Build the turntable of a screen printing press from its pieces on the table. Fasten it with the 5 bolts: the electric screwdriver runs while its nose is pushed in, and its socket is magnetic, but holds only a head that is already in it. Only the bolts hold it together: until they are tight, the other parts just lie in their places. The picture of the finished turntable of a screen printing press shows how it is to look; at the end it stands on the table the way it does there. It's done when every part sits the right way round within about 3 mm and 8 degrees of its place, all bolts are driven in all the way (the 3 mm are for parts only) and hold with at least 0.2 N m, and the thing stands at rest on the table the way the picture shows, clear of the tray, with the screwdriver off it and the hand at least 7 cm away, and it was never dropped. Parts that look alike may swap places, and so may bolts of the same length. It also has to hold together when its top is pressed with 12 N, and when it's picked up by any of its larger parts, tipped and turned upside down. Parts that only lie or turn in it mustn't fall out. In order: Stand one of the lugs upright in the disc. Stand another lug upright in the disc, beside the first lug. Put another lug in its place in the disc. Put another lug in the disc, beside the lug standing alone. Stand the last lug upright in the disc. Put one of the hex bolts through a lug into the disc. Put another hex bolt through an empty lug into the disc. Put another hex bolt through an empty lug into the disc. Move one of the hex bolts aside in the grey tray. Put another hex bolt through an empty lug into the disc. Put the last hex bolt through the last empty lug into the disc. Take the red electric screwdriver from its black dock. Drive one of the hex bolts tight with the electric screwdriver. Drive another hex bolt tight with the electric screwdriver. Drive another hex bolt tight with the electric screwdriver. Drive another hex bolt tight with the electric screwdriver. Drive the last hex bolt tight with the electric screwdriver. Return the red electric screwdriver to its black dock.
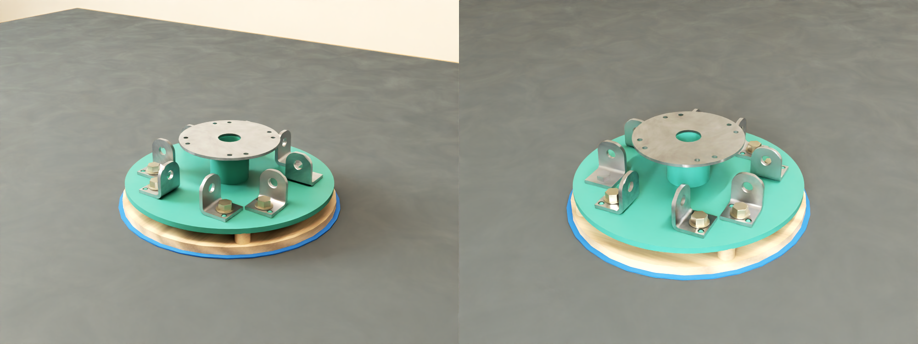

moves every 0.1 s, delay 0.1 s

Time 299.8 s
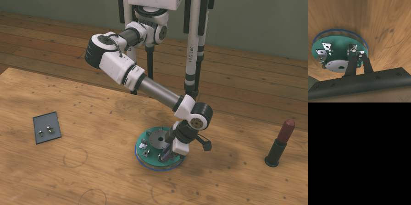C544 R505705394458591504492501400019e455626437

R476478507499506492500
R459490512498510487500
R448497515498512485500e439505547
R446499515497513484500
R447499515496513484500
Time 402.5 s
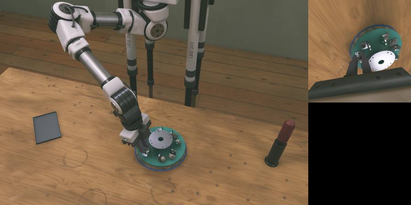C544 R488708402523597494551493586013e421618470

hold
hold
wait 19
R500502500500501501500
R500504500
R500504500
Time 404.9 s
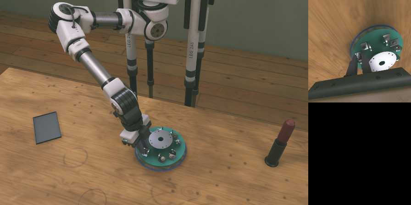C544 R488709401522597494551493586013e421618470

R500503500
hold
R501502499499500500500
R501502499499500499500
R501502499498501498500
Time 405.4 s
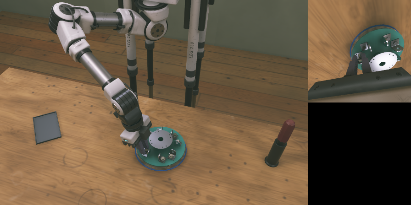C544 R488710401523597493551494586013e421618470

R501501500497504495500
R500500501496508494500
R500500501495510493500
R500501501495510493500
R500501501494510493500e494497515
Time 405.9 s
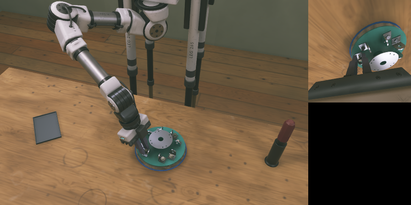C544 R488710402530594484560494579014e418619475

R500501501495510494500e506475508
R500500501497506497500e510473502
R500500500
hold
hold
